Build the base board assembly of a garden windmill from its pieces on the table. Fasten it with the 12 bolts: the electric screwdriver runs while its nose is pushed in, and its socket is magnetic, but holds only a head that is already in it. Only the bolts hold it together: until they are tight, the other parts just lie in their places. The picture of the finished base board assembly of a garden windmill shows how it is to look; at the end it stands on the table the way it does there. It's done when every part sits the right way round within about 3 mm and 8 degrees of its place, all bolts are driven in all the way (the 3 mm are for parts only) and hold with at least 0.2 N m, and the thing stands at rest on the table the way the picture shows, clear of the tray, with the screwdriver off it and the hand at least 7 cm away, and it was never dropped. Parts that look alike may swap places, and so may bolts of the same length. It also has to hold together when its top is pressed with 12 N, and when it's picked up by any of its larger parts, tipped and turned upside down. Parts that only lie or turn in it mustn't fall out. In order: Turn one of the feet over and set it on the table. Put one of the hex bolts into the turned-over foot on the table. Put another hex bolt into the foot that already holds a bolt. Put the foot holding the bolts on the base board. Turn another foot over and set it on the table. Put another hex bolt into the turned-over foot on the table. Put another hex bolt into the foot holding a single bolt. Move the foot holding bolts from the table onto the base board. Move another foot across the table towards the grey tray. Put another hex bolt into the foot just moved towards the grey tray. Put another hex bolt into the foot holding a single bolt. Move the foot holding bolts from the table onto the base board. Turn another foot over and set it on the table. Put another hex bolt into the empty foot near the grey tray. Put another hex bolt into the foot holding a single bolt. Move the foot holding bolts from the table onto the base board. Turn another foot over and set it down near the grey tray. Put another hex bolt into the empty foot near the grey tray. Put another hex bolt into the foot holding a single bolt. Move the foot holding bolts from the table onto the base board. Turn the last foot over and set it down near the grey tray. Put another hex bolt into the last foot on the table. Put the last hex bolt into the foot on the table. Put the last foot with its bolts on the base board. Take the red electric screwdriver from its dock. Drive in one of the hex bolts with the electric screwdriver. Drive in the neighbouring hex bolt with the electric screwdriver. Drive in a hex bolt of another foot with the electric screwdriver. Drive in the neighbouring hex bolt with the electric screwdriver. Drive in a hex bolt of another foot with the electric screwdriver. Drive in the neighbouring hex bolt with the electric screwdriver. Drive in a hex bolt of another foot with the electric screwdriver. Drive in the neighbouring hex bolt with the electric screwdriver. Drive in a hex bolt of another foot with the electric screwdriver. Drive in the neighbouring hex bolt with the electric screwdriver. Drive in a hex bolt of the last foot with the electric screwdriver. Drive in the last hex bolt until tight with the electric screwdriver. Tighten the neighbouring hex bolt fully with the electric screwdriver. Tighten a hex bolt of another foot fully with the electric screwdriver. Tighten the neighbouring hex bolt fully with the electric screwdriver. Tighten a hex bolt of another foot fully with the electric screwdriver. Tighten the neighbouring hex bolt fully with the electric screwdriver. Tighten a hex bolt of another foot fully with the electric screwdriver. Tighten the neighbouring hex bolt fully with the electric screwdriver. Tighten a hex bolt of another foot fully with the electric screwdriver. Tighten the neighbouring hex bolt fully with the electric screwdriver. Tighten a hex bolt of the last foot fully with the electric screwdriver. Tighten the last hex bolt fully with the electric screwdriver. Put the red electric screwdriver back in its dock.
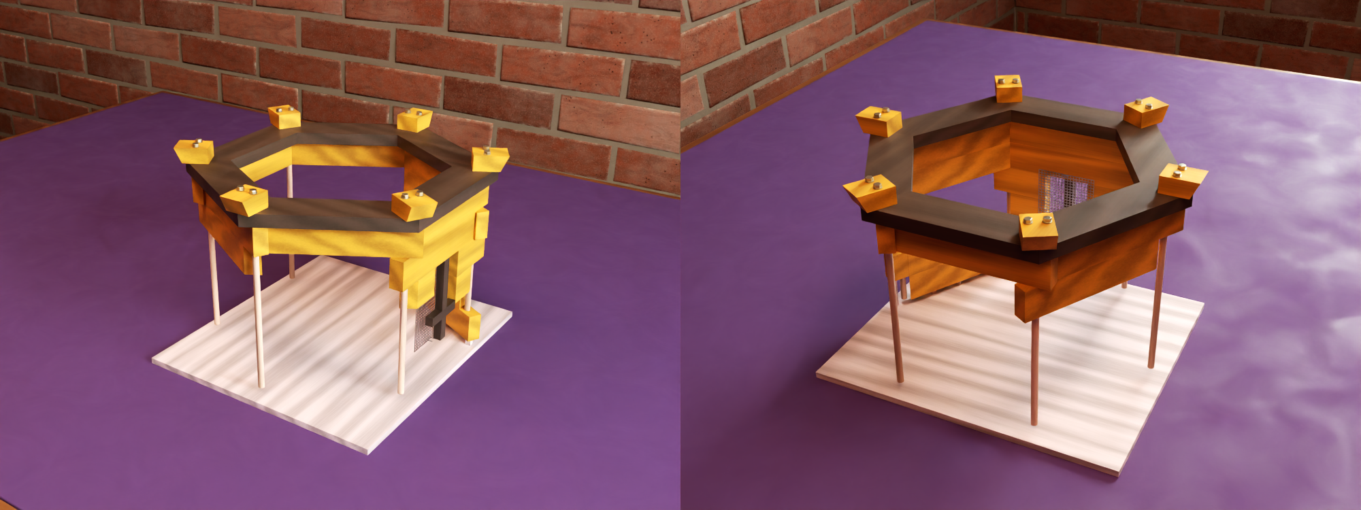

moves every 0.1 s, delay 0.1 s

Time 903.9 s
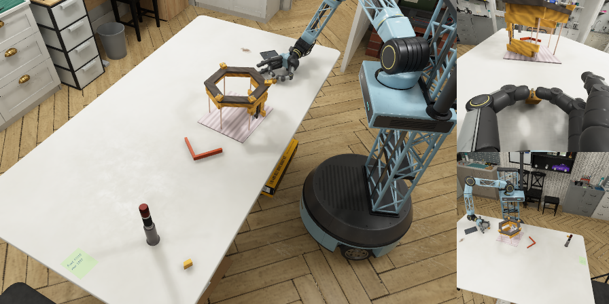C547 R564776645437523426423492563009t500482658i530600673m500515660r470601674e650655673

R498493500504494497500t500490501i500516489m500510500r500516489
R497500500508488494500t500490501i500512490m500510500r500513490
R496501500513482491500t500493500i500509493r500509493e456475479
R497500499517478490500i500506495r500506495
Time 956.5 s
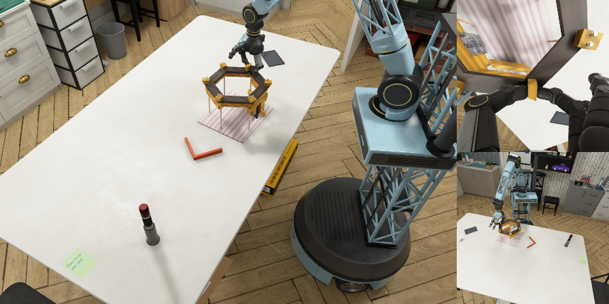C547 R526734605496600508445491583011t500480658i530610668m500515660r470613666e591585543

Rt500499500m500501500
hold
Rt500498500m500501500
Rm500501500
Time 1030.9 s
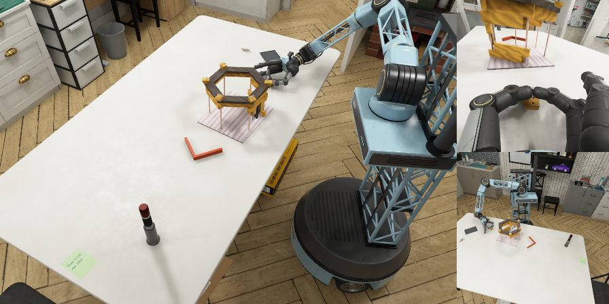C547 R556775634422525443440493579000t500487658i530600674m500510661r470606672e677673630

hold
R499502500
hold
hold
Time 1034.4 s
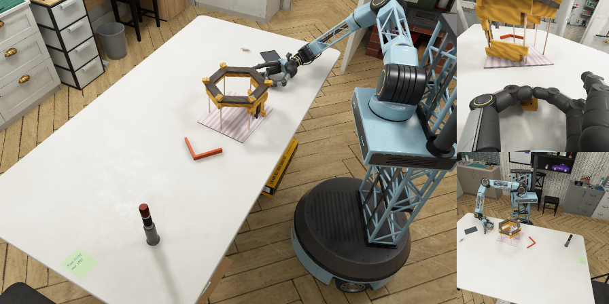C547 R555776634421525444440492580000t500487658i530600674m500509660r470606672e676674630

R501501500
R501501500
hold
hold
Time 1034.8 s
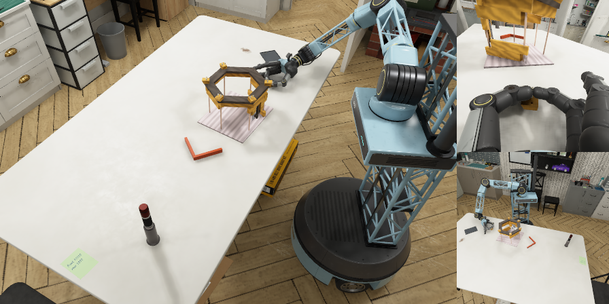C547 R555777634421525444440492580000t500487658i530600674m500509660r470606672e676674630

R500500500
hold
hold
hold
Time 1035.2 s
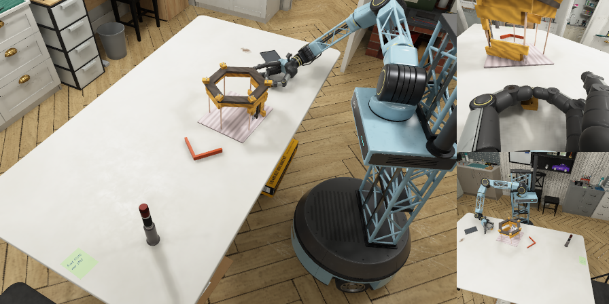C547 R555777634421525444440492580000t500487658i530600674m500509660r470606672e676674630

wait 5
R500501500
hold
hold
R500501499
hold
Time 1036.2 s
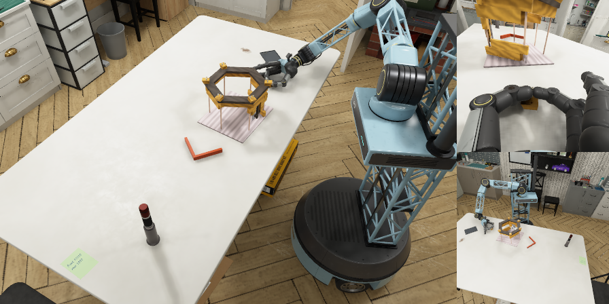C547 R555777634421525444440492580000t500487658i530600674m500509660r470606672e676675630

hold
hold
hold
hold
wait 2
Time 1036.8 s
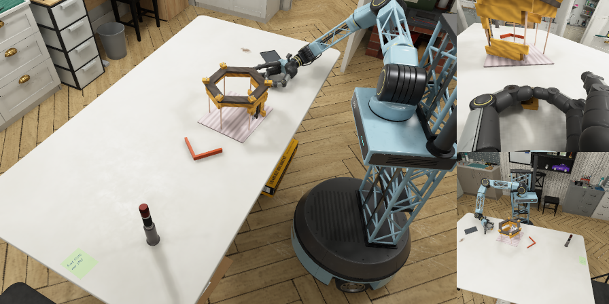C547 R555777634421525444440492580000t500487658i530600674m500509660r470606671e676675630

Rt500502499m500497499r500502499
Rt500501500m500499500r500501499
Rt500499500m500501500r500501500
Rr500498501
Rt500498500m500502500r500497502
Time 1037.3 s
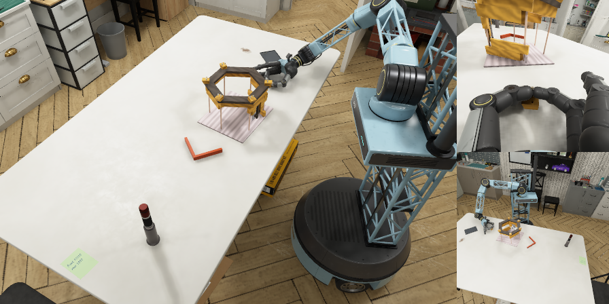C547 R555777634421525444440492580000t500487658i530600674m500510660r470607671e676675630

Rt500498500m500502500r500499500
Rt500496500i500502499m500504500r500502498
Rt500497500m500504500r500503498
Rr500504497
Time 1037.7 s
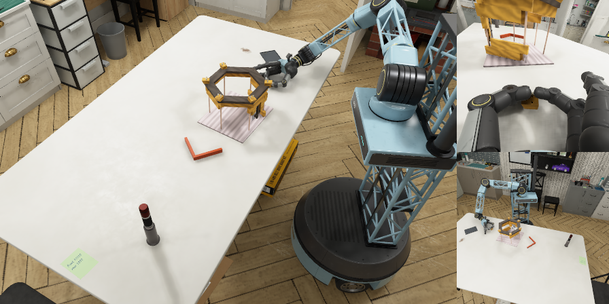C547 R555777634421526444440492580005t500484658i530601674m500513660r470605672e676675630

Rr500505497
hold
Rr500505497
hold
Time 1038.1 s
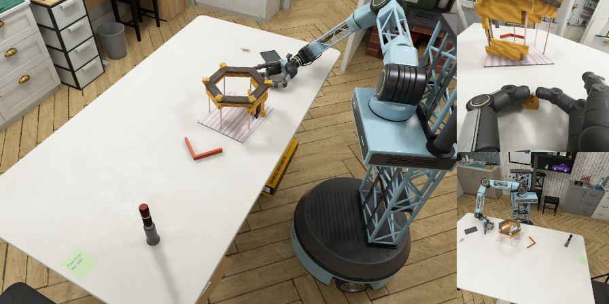C547 R555777634421525444440492580009t500483658i530602673m500515661r470608670e676675630

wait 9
Rr500502499
hold
Rr500501499
Rr500499500
Rr500501500
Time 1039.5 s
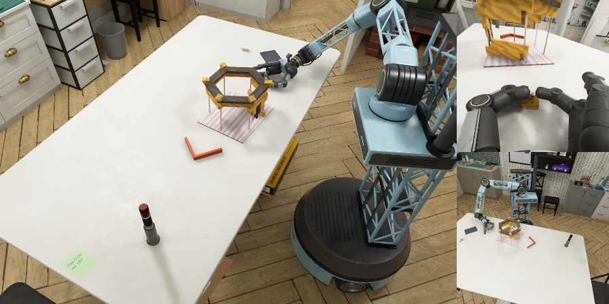C547 R555777634421525444440492580009t500483658i530602673m500515661r470608670e676675630

hold
R500500500
hold
Rr500499500
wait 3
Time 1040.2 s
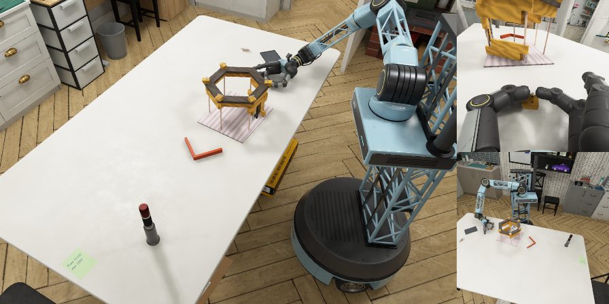C547 R555777634421525444440492580009t500483658i530602673m500515661r470607670e676675630

Rr500498502
Rr500496503
Rr500494504
Rr500492504
Rr500491505
Rr500491505
hold
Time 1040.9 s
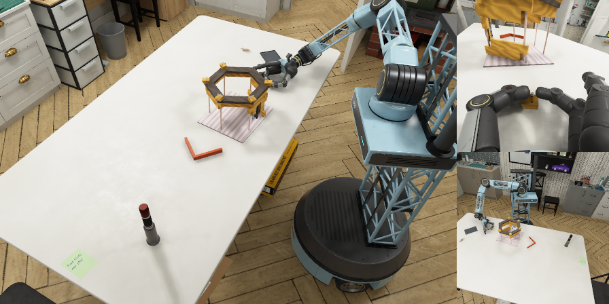C547 R555777634421526444440492580009t500483658i530602673m500515661r470602673e676675630

Rr500492504
R500497500r500491505
R500492503r500490505
R500487511501500496500r500490505
R500486523505500492500i500508496r500510495
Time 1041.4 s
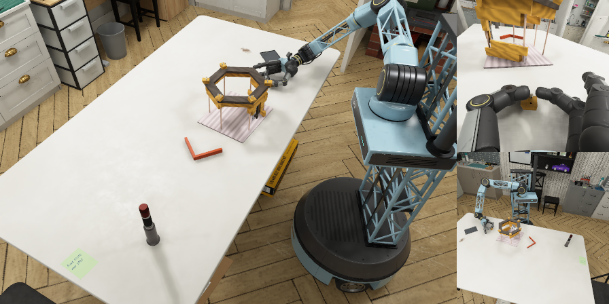C547 R555775635421526444440492580009t500483658i530602673m500515661r470593678e676674630

R499487532510500486500i500515490r500516491e481459496
R498490537514501480500i500515490r500525484
R498492539517501477500i500512491r500515489
R497494537519500476500i500509492r500520485
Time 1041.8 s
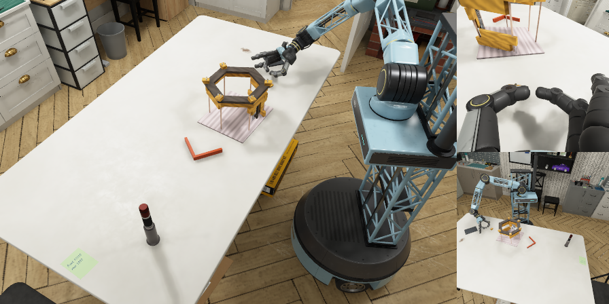C547 R555771651432555452439494579009t500483658i530618663m500515661r470610669e663652627

R498494535520495477500i500506495
R498494530519487479500i500504496
R497496526517480482500i500503498r500505496
R497499524516476485500r500504496
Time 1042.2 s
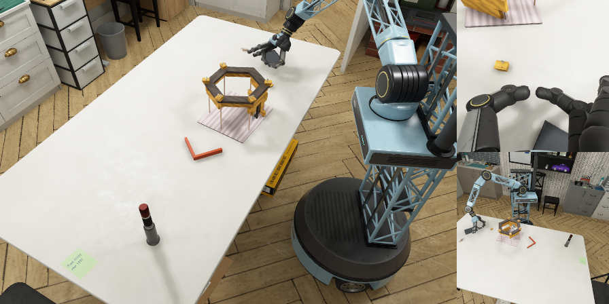C547 R555769663455580461429494570009t500483658i530623658m500515661r470622660e645639623

R498500522516474488500r500502498
R498499519516472490500
R498498517515472492500
R498499517515471494500
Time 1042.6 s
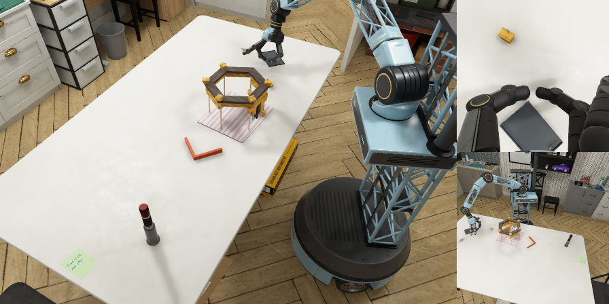C547 R555769672482593468407495538009t500483658i530625657m500515661r470624657e627638620

R499500517514471496500
R499500516514470498500e490498495
R500500516513470499500
R500500516512470501500
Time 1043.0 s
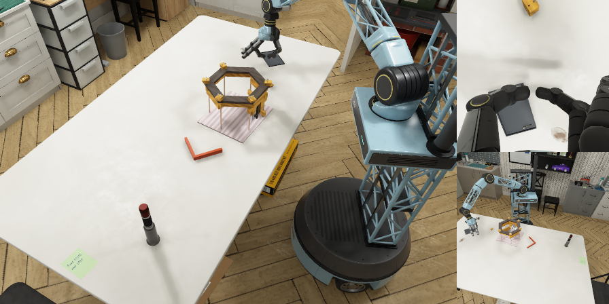C547 R555769680496598483400495495009t500483658i530625657m500515661r470624657e619637617

R499500515510470502500
R500500516509469503500
R501500517507469503500
R500500518505469502500
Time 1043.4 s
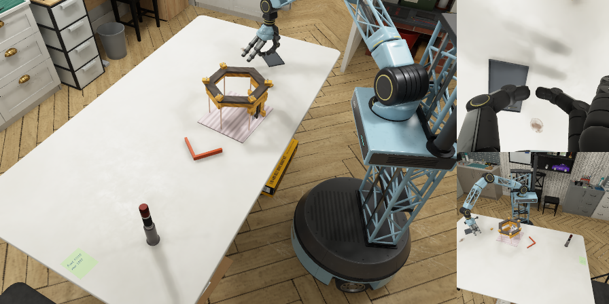C547 R555769688498600496415496447009t500483658i530625657m500515661r470624657e621637618

R501501519502468501500
R500501520501468500500
R500501521500468500500
R500500521500468500500
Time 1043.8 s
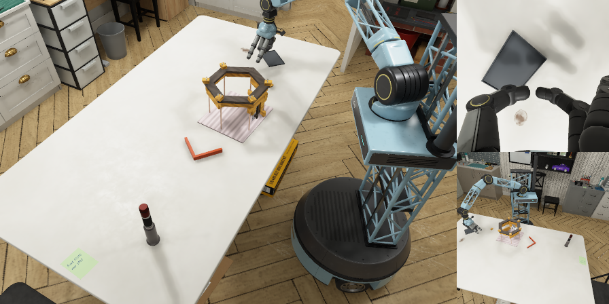C547 R555769695498600497444497417009t500483658i530625657m500515661r470624657e623643621

R500501523500468500500
R500502525501469501500
R499504525501470501500
R500504523501474500500e497533508
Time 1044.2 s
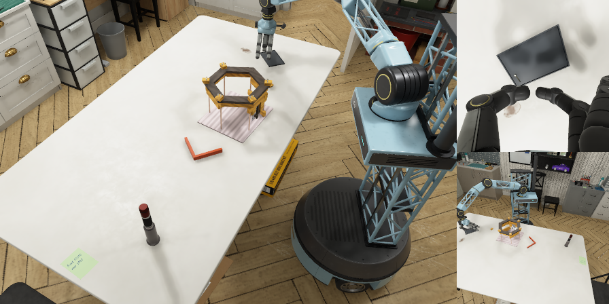C547 R555769705499600496487496401009t500483658i530625657m500515661r470624657e623654625

R500506520501481500500
R501509515501491500500
R500508509501497500500
hold
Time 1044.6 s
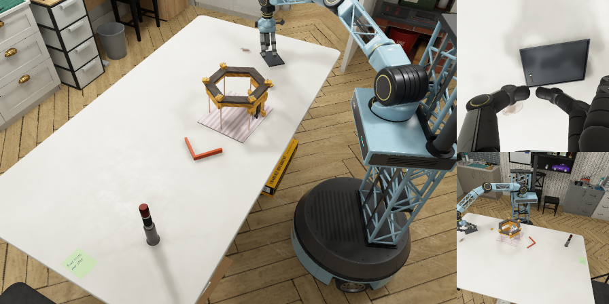C547 R555772713500600496511496401009t500483658i530625657m500515661r470624657e622666627

R500501501
hold
hold
hold
hold
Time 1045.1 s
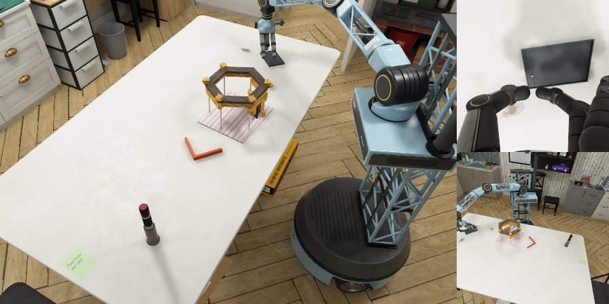C547 R555773713500600497511497401009t500483658i530625657m500515661r470624657e621668627

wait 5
R501501500
R504506500500499500500
R507512500
R508514500501498500500
R506513500501498500500
